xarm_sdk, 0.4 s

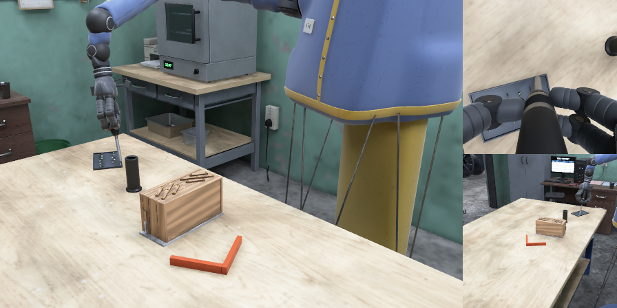R 707 -364 121, -5 32 -94, 40 87 28, 19, tips 0 -25 158, 15 18 160, -15 14 161. Base. Camera 939 1100 593, -39 -85 -37, -91 41 0
arm.set_servo_cartesian([706.8, -364.3, 120.9, 163.5, -9.9, 158.1])
arm.set_gripper_position(103)
arm.move_thumb(0.0, -24.8, 158.4)
arm.move_index(15.2, 18.0, 160.2)
arm.move_middle(-15.2, 14.5, 160.7)
base.move(0.0, 0.0, 0.0)

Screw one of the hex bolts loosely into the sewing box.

arm.set_servo_cartesian([707.3, -378.8, 117.5, 160.6, -18.8, 144.2])
arm.set_gripper_position(22)
arm.move_thumb(0.0, -11.5, 151.4)
arm.move_index(15.2, 5.0, 153.3)
arm.move_middle(-15.2, 3.7, 155.3)
